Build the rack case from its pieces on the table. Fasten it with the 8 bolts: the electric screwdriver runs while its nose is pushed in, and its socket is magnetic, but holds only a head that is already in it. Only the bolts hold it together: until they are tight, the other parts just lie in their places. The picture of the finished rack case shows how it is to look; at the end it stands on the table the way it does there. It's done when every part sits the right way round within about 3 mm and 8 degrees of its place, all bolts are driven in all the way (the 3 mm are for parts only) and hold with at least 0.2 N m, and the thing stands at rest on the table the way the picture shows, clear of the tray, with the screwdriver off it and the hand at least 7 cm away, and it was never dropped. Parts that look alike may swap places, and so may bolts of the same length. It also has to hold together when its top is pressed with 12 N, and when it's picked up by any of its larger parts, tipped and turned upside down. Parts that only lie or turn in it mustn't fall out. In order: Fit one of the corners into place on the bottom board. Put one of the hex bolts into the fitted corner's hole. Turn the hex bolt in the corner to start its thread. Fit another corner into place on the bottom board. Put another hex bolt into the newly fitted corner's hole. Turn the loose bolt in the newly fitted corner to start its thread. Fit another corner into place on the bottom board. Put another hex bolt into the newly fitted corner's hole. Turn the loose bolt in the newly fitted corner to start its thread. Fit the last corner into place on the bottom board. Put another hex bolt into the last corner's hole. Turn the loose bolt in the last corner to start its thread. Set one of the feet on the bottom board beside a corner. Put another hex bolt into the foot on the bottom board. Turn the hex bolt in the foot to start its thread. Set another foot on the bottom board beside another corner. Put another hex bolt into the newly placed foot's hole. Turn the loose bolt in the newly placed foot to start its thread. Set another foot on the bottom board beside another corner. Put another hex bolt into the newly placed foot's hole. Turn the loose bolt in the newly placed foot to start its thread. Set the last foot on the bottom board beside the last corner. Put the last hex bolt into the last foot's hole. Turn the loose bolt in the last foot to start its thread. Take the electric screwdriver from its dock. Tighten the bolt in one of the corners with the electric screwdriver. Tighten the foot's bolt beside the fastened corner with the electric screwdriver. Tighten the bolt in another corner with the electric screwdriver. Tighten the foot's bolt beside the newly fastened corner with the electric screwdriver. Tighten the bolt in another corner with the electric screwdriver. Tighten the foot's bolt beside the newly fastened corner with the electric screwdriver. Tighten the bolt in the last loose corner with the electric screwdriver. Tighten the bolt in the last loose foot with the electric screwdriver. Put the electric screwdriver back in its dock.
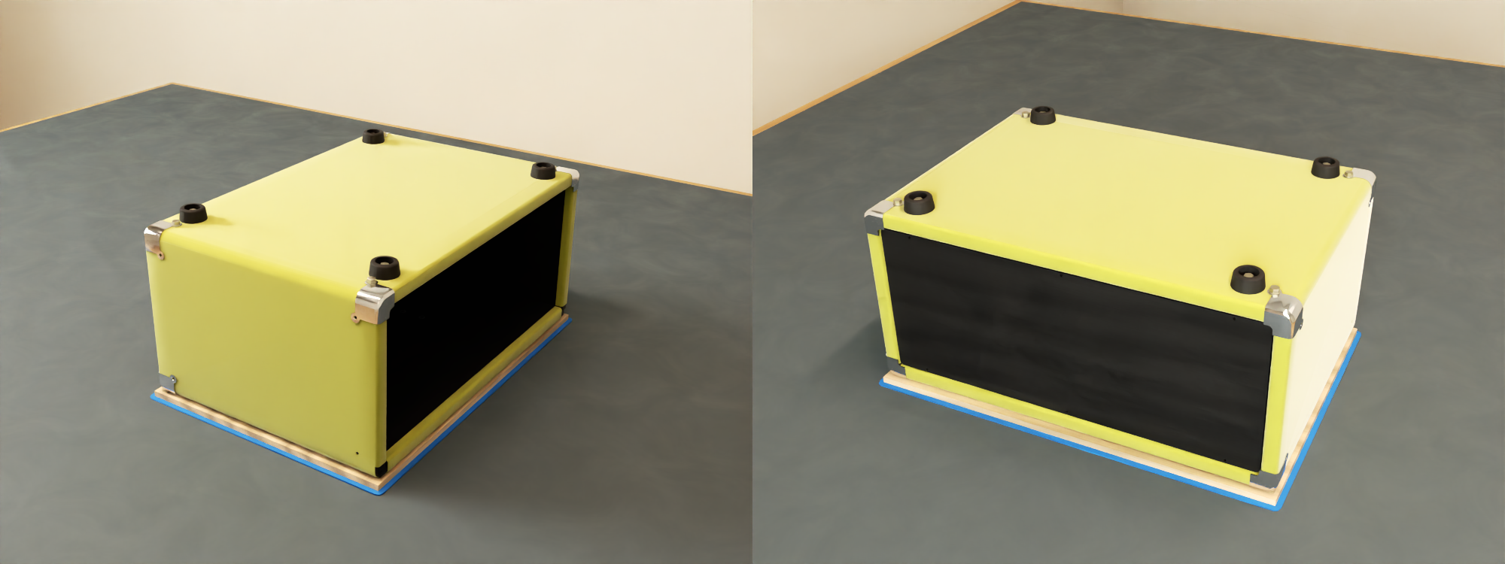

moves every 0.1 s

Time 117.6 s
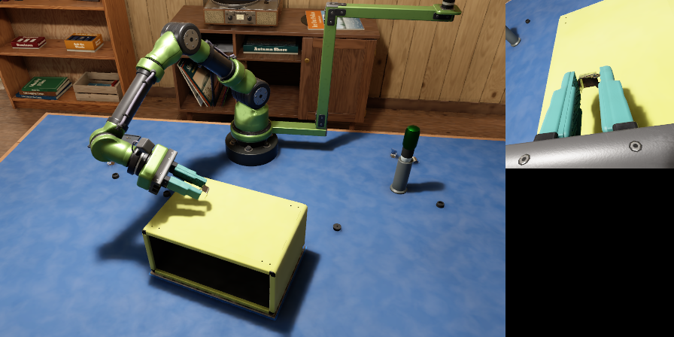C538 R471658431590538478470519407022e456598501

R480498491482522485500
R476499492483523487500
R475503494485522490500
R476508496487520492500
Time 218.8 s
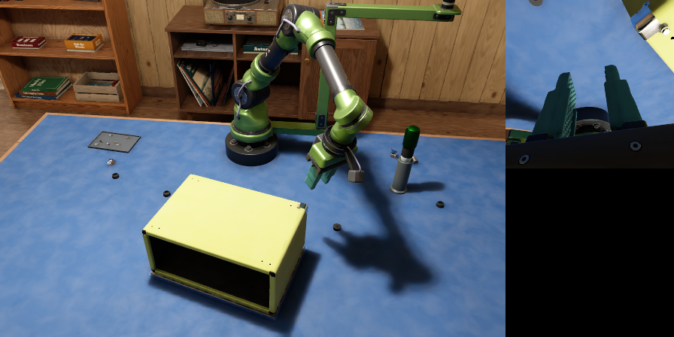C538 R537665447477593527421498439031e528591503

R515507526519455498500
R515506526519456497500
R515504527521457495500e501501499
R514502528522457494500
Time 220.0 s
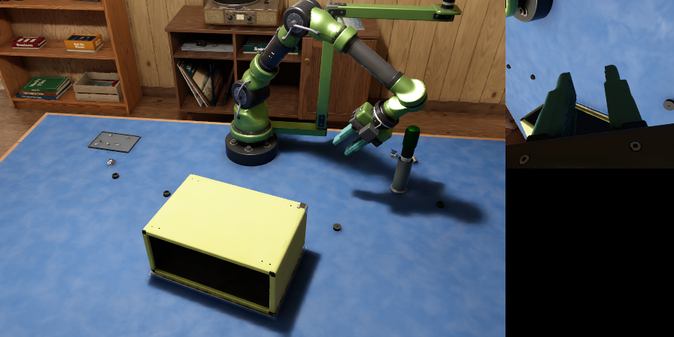C538 R557664483444578527577561483031e529589507

R520488528524460488500
R520488527524460487500
R521492528524460486500
R522497529523460486500
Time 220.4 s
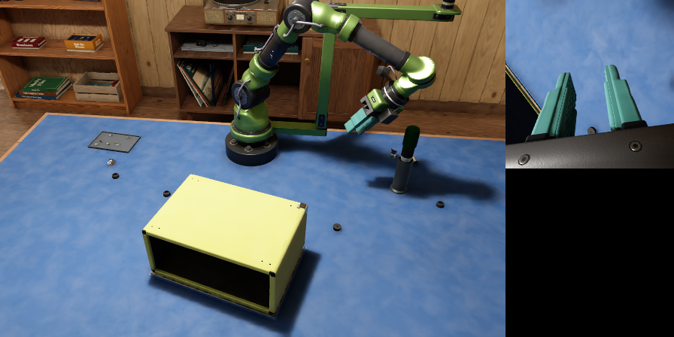C538 R566659495445581521577539551031e529587511

R524503529522460485500
R526507529521460483500
R527509529521460483500
R528511528520460482500
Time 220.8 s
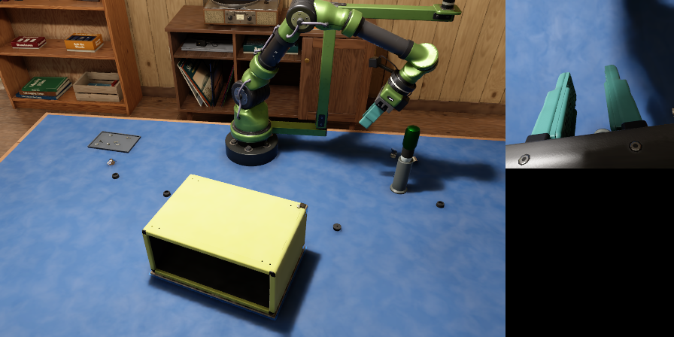C538 R578662508455588517535500594031e531588512

R529516527518460481500
R530523527516461480500
R531531526515461478500
R531535524514461477500
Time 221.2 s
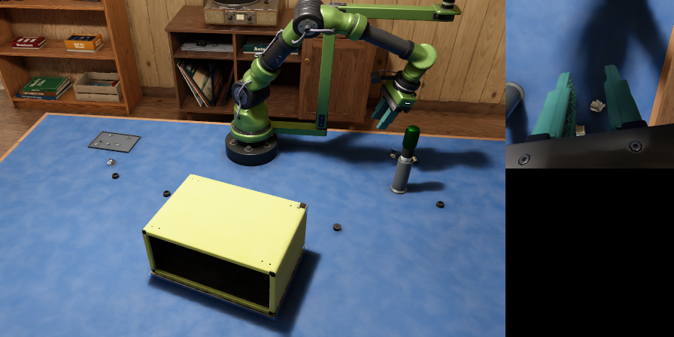C538 R591672519472595517472475593031e533591509

R532536520512462475500
R532535517510463474500
R529530515507466475500
R525524513504471477500
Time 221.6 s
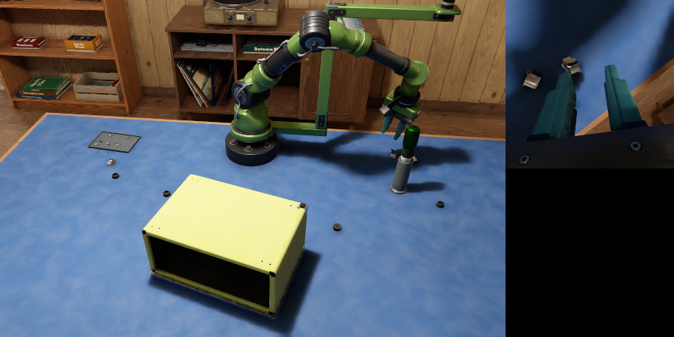C538 R605686528497597522420484558031e537597502

R518518509502480482500
R511514505501488488500
R506510502501494494500
R502506500
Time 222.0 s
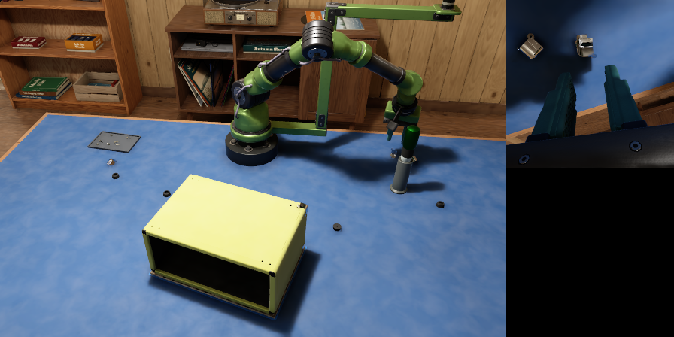C538 R610692531510596525407500538031e538600498

R501503499500500499500
R500501499
hold
hold
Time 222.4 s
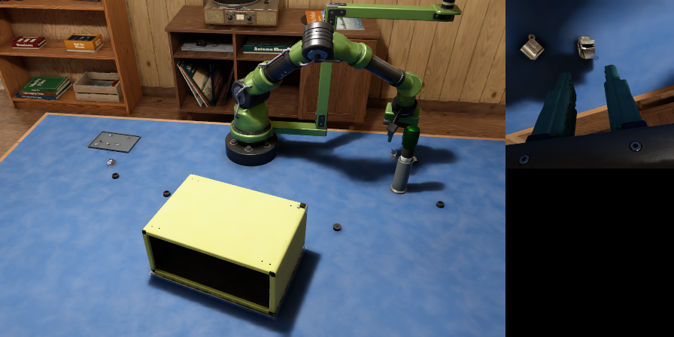C538 R610693530511596525407500538031e538601497

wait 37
R500500500499503501518
R501500500498511504500
R501500499497521507500
R502500499494531510500
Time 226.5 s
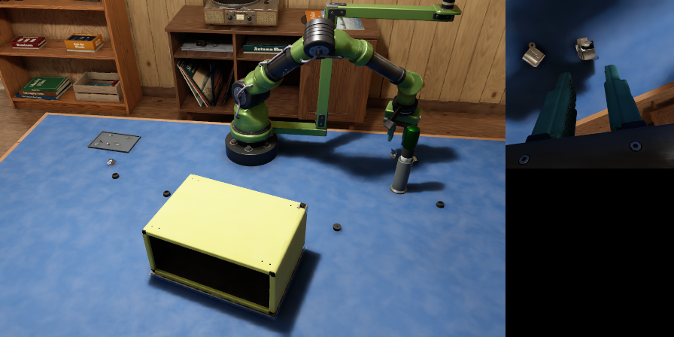C538 R611693530509597521415496553036e539599501

R502500499492538511500e510497518
R502500499492541510500e510504507
R502501499492539508500e510508502
R502504499492531505500e510509500
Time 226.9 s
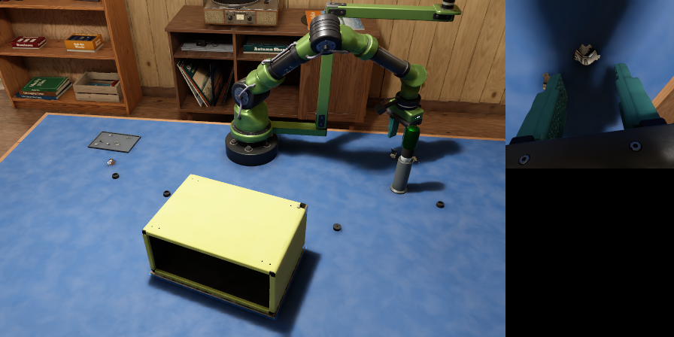C538 R612693529502600506459495591049e544600506

R501506499494522503500e509509499
R501506499497513502500
R501505501499505501500e504505498
R500503501
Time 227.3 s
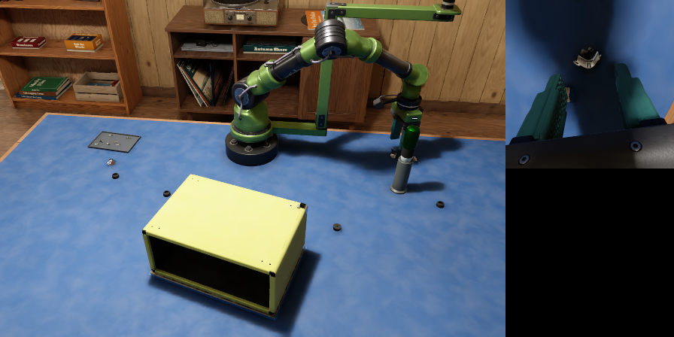C538 R612696529500600500480500598049e547603505

R500501500500500500500
hold
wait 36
R500502500500500500490
R499509500500497500500e503507493
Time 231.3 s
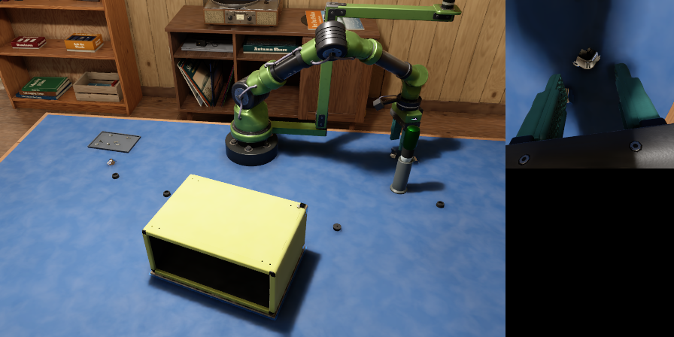C538 R612696529500600500480500598049e547603505

R499517499500493500500e505514487
R499516499
R500510500e503509492
R500505500
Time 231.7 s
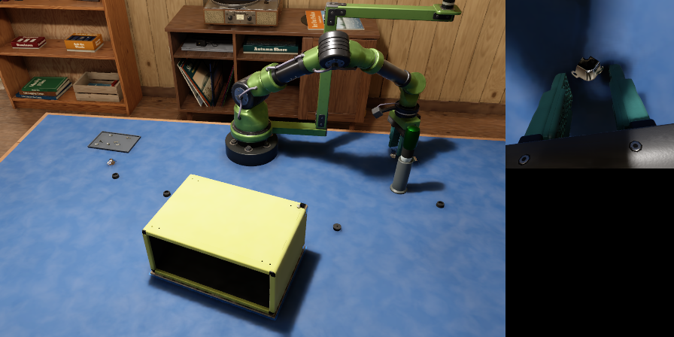C538 R612702529500600500474500597039e549608501

R500503500e501505494
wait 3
R500500500500500500489
hold
hold
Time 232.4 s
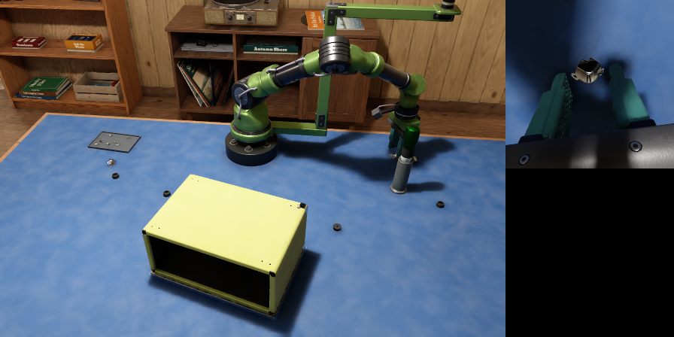C538 R612703529500600500474500597039e549610500

hold
hold
hold
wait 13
R500498500
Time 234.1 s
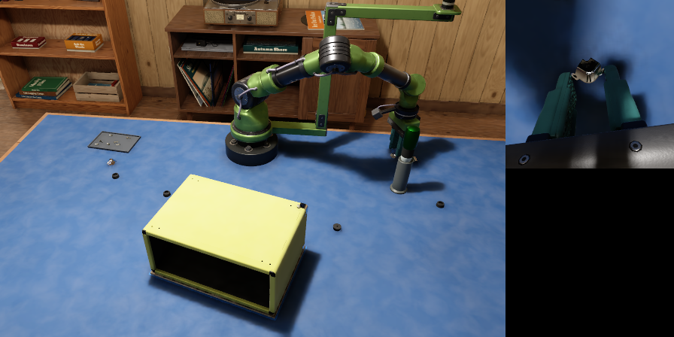C538 R612703529500600500474500597030e549610500

R500497500
R500491499
R499483496499501499500
R496474490498503499500
